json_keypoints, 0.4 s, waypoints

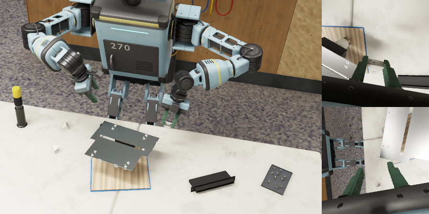R 494 -60 311, -38 30 -87, 92 18 -34, 54. L 421 238 157, 25 -20 -95, -3 98 -21, 34. Base. Camera 1799 350 1291, -79 -9 -60, -16 98 7
{"right": {"points": [539.5, -97.0, 415.9, 459.8, -66.9, 323.7, 527.8, -54.0, 298.6]}, "left": {"points": [391.6, 261.6, 270.5, 420.4, 264.2, 151.0, 421.8, 211.6, 162.3]}, "base": [0.0, 0.0, 0.000]}

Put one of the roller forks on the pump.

{"right": {"points": [585.8, -87.4, 358.9, 506.0, -28.8, 285.7, 545.1, -46.2, 250.2]}, "left": {"points": [404.6, 194.9, 302.1, 454.1, 180.2, 191.5, 442.4, 137.9, 201.0]}}
